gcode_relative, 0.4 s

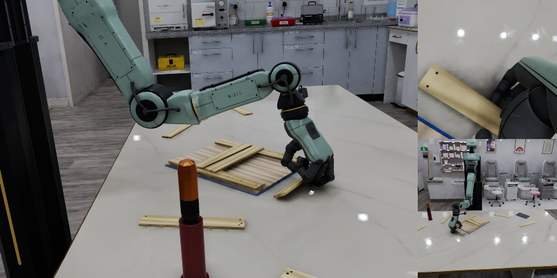R 631 -136 9, -25 24 -94, 68 -65 -34, 22, tips 22 27 129, 23 83 130, 8 53 86, -13 49 76. Base. Camera 398 -1089 445, 0 95 -32, 100 -2 -5

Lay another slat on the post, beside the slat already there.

G91 G1 X0.0 Y0.1 Z2.5 A0.0 B0.0 C0.0 S31.2
M100 (thumb) -0.8 0.2 -0.4
M100 (index) -1.1 5.1 -0.1
M100 (ring) 0.0 0.1 1.4
